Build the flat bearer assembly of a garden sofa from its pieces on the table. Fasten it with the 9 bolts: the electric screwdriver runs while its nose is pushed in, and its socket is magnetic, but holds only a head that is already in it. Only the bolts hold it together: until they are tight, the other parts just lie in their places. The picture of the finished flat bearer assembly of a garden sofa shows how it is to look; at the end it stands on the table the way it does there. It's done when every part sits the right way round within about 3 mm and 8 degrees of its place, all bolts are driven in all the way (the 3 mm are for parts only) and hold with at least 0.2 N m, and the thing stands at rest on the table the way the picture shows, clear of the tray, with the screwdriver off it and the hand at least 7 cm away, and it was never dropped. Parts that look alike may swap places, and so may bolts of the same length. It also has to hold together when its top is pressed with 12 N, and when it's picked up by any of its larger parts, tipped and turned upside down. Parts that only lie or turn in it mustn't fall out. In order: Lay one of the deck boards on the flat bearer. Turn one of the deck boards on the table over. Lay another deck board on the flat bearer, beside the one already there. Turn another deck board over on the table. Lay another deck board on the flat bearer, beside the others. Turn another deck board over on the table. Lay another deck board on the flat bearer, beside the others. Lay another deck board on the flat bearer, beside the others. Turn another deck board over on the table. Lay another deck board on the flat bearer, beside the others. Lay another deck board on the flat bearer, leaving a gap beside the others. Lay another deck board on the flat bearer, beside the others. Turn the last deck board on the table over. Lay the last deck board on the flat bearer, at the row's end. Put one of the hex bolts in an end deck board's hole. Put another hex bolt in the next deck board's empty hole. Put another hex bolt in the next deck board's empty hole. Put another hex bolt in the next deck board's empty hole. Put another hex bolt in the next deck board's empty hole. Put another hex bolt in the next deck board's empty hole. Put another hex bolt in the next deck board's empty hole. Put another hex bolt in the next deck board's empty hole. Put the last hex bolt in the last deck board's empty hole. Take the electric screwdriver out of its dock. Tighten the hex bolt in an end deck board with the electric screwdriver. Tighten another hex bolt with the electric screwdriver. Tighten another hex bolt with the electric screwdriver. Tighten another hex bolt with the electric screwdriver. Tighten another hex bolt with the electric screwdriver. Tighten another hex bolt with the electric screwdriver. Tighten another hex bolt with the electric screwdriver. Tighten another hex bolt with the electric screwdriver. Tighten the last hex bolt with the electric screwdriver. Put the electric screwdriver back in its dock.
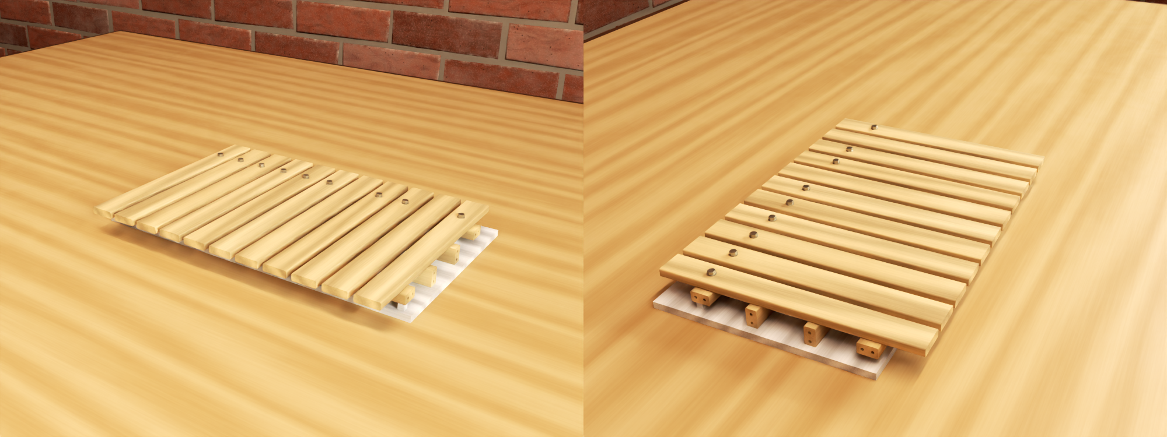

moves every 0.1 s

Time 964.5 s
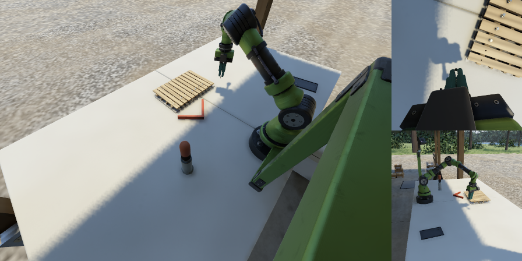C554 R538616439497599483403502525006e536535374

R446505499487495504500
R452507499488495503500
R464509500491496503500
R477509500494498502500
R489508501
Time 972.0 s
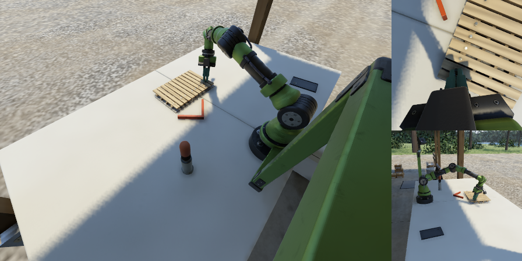C554 R519625439494594466402501519006e535551384

R500501500
hold
R500501500
hold
hold
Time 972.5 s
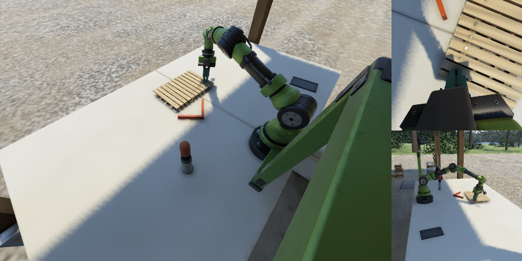C554 R519625439494594466402501519006e535551384

hold
hold
hold
R500500500500500500514
R500500500500500500505
hold
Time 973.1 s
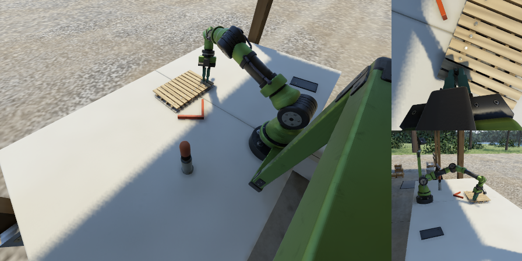C554 R519625439494594466402501519018e535551384

hold
hold
hold
hold
hold
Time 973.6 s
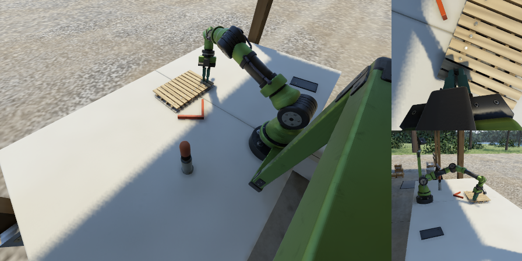C554 R519625439494594466402501519011e535551384

hold
hold
hold
hold
hold
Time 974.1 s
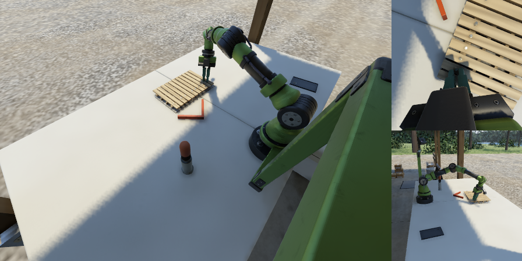C554 R519625439494594466402501519011e535551384

hold
hold
hold
hold
hold
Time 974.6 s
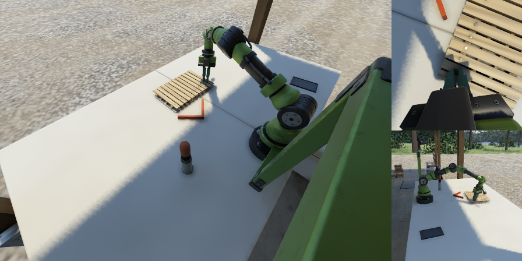C554 R519625439494594466402501519011e535551384

hold
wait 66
R501498500
R503494500501499500500
R510490501503498499504
R522488501505497499500
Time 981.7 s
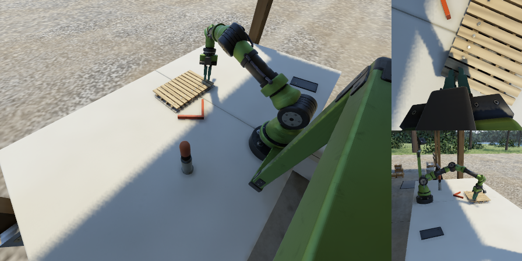C554 R522622439496595469401501517011e535549383

R535489502507495499500
R545491503509493498500
R551494503510493498500
R553495502511492499500
R555495503511492499500
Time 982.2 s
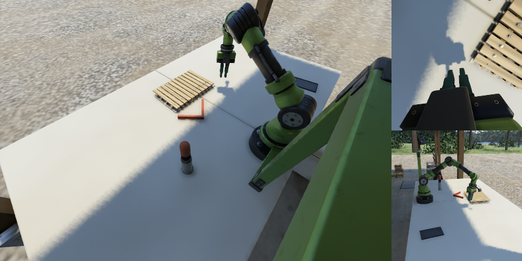C554 R547618440500599486400501504015e539536377

R555496504511492499505
R555497504511492500503
R555498503511492500500
R555499502511492500505
R554500502512492501500
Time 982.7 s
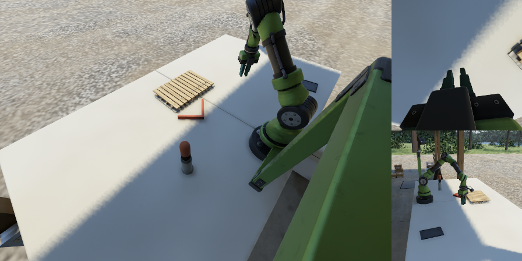C554 R577617442500600506401501489018e549525374

R553501502512492501503
R553501502511492501500
R553501503511492502504
R553501503511493502500
R553501503511493502500
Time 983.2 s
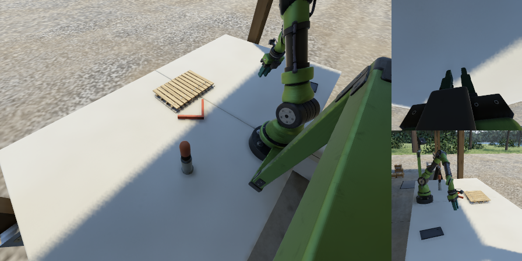C554 R605618443494596526403500475023e568519377

R552501504511492503500
R552501505511491503503
R551502505511492503500
R551503504511492504500
R551504502511492504500e540519515
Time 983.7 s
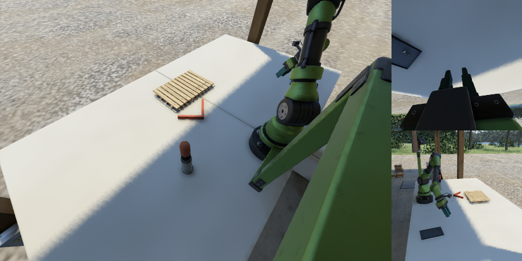C554 R630619446483590541408500462026e592521383

R552505501511492504503e536527520
R553505500510492505500e535535523
R550506500509493505500e530543526
R541509500508494504500e520550528
R527509501506495502500e511546524
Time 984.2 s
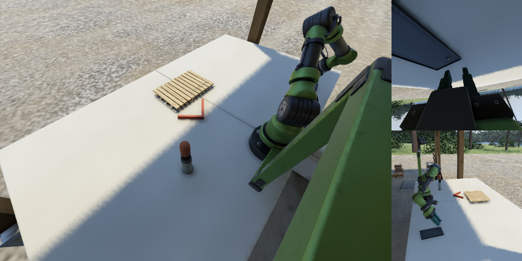C554 R657623446468579552414499449029e608541395

R514508501504497501500e505531515
R505505501502499501504
hold
hold
R500500500
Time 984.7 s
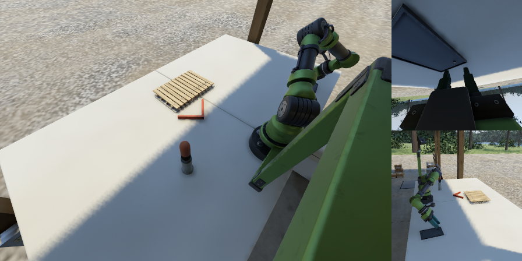C554 R660625446466577554415499448033e610549399

R500500500500500500497
hold
hold
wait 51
R500500500500500500492
R500503500e497506503
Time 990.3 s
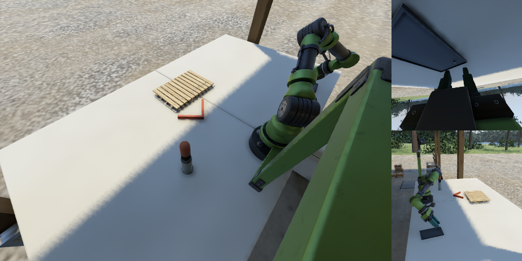C554 R660625446466577554415499448030e610549399

R500507501500501500483
R500510501e497512506
R500512502
R500510502e497512505
R500506501
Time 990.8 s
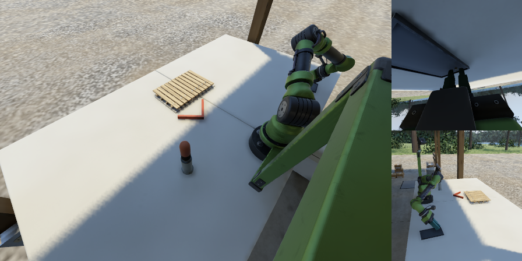C554 R660630447467577554414499448013e609555402

Re497507503
hold
R500500500
hold
hold
hold
R500500500500500500487
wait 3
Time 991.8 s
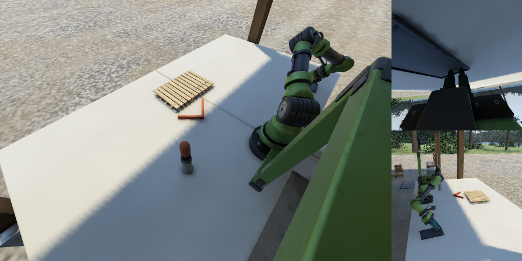C554 R660630447467577554414499448013e608557402

hold
hold
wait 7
R500498500
R500494500500501500500e495501502
R501492501500505500500e489504505
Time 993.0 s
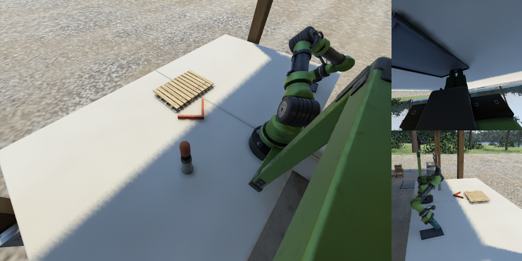C554 R660629447467577554414499449006e607557403

R501493503500509500500
R502496504500513500500
R503498505500517500500
R502502505500517500500
R502504504500514499500e481508506
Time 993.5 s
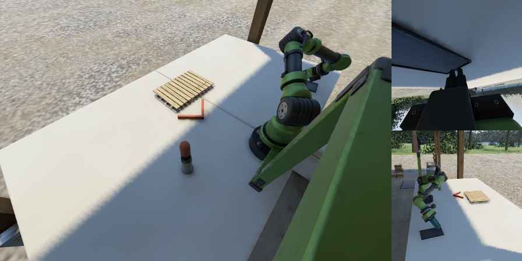C554 R661627449481577560404499472006e598558405

R502506503500509499500
R502508501500505500500
R501506500
R500503500500500500514
R499502500500500500506
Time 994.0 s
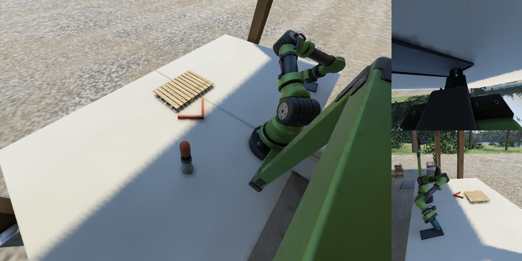C554 R661630450487577562402500480006e595561407

hold
hold
R500500500
hold
hold
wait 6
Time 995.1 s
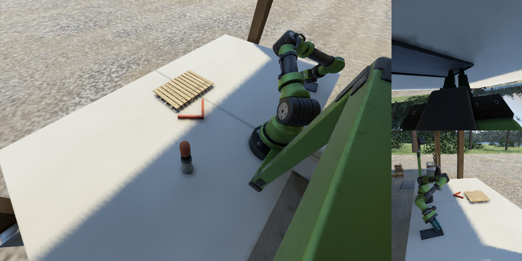C554 R661630450487577562402500480012e595561407

R500498500
R500495500
R500492500502500500503
R500490499505500501500
R500490499509500502510
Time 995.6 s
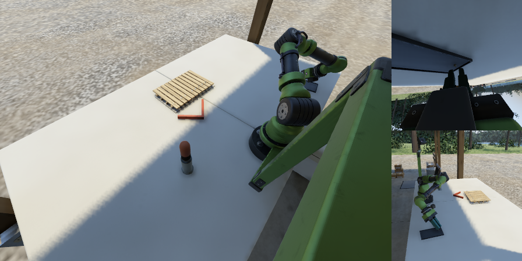C554 R661627449487574566402500480014e595559406

R500493499514500503500
R501495499517500503506
R501496499517500503500e514503498
R500497499514500503500e510509501
R500498499510500502500e506510502
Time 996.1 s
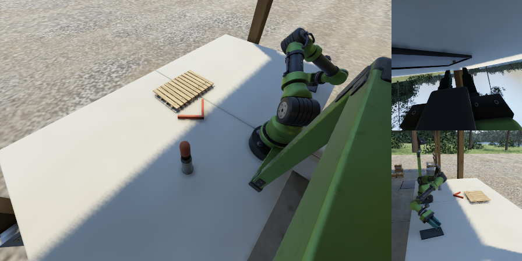C554 R661625449483553583402499481028e602559405

R500498500506500501500
hold
R500500500501500500506
hold
hold
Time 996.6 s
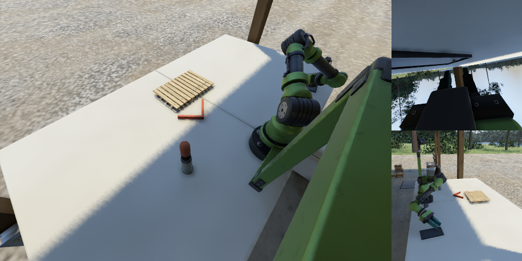C554 R661624449483549585402500480030e602560405

hold
R500500500499500500497
hold
hold
R500500500500500500507
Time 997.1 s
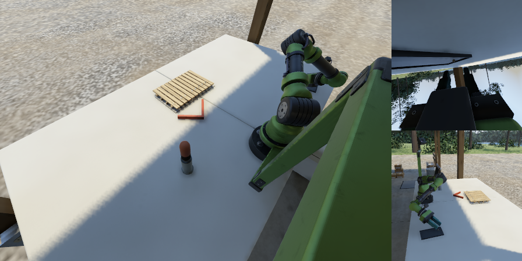C554 R661624449483550585402500481031e602560405

hold
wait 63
R500501500500500500495
R500503500
R501505500500499500484
R501508500e502511502
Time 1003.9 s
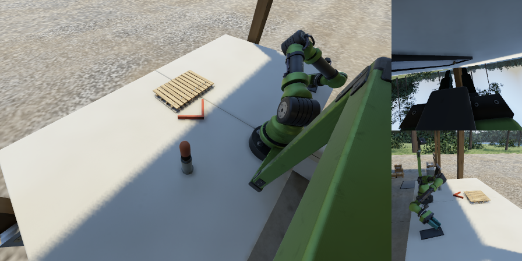C554 R661626449482550585402500480018e603560405

R501510501500499500487e500516504
R500509501e499516504
R500508500
R500505500e498511502
Re497512502
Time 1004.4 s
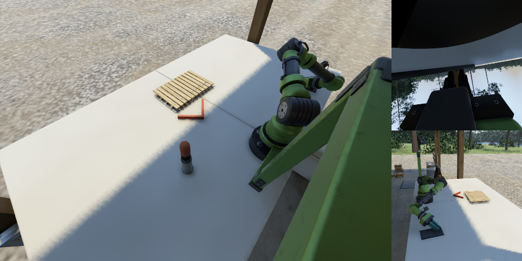C554 R662630449482550585402500479012e602567407

R500501499
hold
R500501500
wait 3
R500501500500500500488
hold
hold
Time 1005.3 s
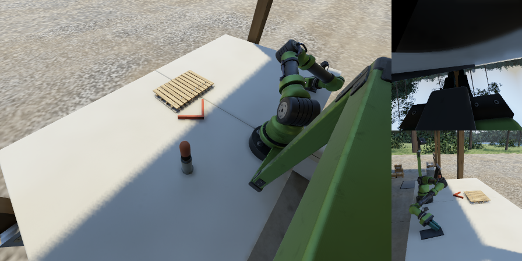C554 R662630449482549585402500479007e602569407

hold
hold
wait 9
R498498500
R495494500499500500500
R487489500496500499500
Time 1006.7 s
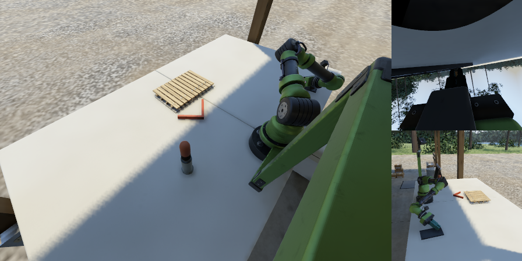C554 R660628449482551584402500479006e601568407

R477486499493500499500
R466486500491500498500e457485502
R457489501488500498500
R452492501486500498500
R450493499486500498500e440492491
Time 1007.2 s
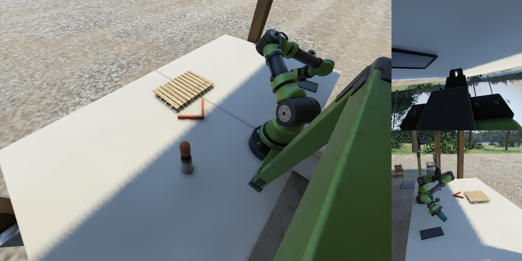C554 R639622449485568572402500480006e577560407

R449494498486500497500
R449494498485500497500
R450495498485500497500
R451496498486500498500e451505478
R450497499486500498500
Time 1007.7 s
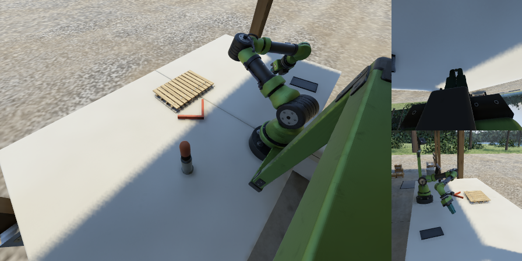C554 R613619447490585552402500481006e547560397

R448496500485500497500
R448496500485499497500
R450497498485500498500e471507476
R450498498485500498500
R449498499485500498500
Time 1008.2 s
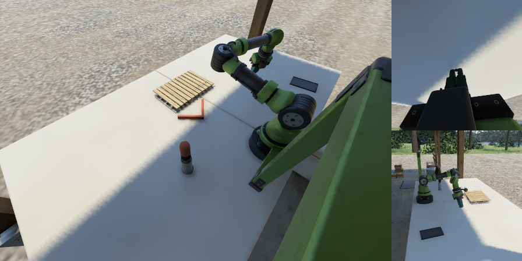C554 R585617446495596527402501480006e529563383

R449498498486500497500
R449499497486500497500
R449499498485500498500e491503490
R449498499485500498500
R449498499485500498500
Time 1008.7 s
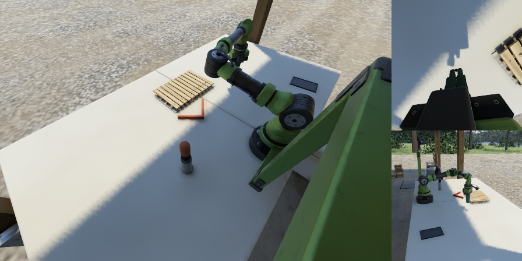C554 R558616445501600500402501481006e523565376

R447500498486500498500
R448501497486500498500
R449502497486500498500
R452504497486500498500
R455505498487500498500
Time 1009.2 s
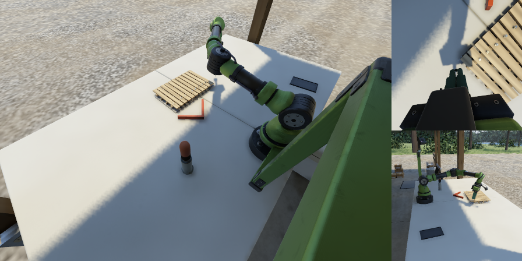C554 R531617444507597475402502480006e525564380

R465507498490500498500
R476509499493500499500
R488509500496500500500
R496507500
R499505500
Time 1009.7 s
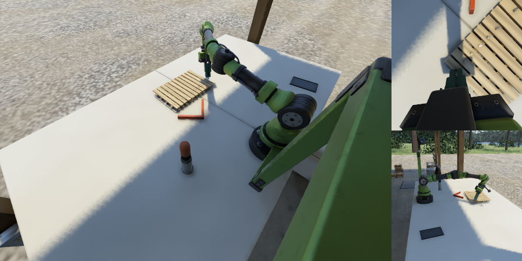C554 R522621444508594466402502481006e531568387

hold
hold
hold
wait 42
R500502500
R501504500
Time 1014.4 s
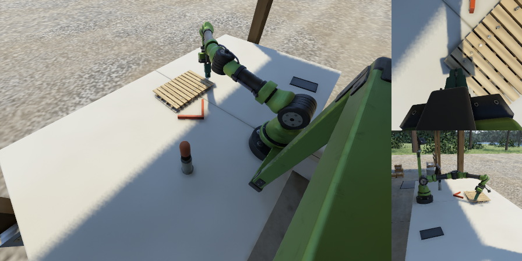C554 R523622444508594466402502480006e530568386

R501506499
R500506500
R500505500
R500503501
hold
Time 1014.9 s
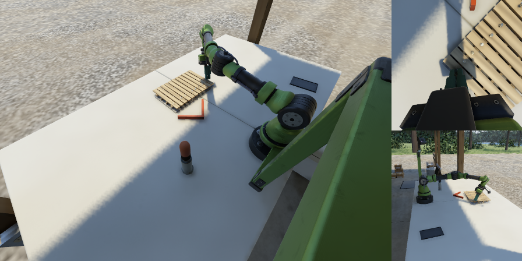C554 R523624444508594466402502480006e530570386

hold
R500501500
R500501499
hold
R501500500
R501501501
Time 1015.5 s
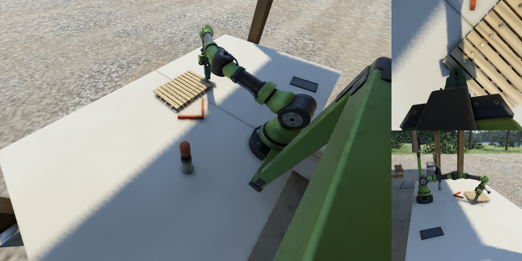C554 R523625444508594466402502480006e530570386

R500502501
hold
hold
R500500500
hold
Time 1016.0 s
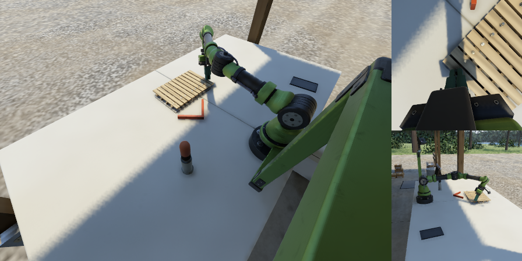C554 R523625444508594466402502481006e530570386

hold
hold
R500500500500500500515
R500500500500500500505
hold
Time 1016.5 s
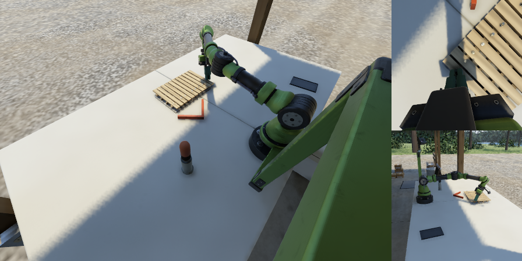C554 R523625444508594466402502480011e530570386

hold
hold
hold
hold
hold
